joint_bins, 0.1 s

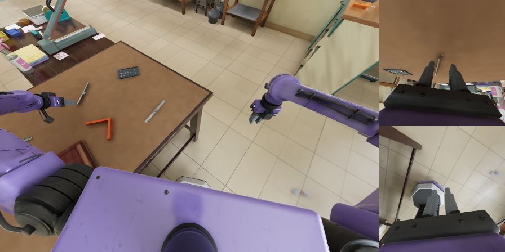R joints 104 56 69 109 -57 -95 -109, 479 -230 112, 0 0 -100, 16 -99 0, 19. L joints 143 68 -28 61 29 -35 -68, 440 769 58, 59 13 -79, -21 98 0, 38. Torso joints 692. Base. Camera 114 12 629, 47 9 -88, 19 -98 0

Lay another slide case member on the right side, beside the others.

128 128 128 128 128 128 128 51 104 127 148 115 131 124 132 103 128 128 128 128
